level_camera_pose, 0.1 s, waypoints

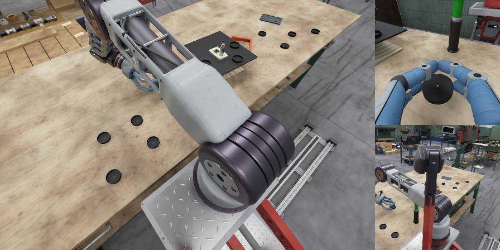R -147 507 541, 87 36 -35, -37 0 -93, 0, tips 18 -4 146, 18 8 147, -18 32 146, -18 -32 146. Base. Head -40 58. Camera 601, 0 85 52, 100 0 0
R463627385587536465463500407000t500500500i500500500m500500500r500500500 B500500500 E500500

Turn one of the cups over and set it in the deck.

R466617391582544463459500409000t500503499i500496499m500496499r500504500
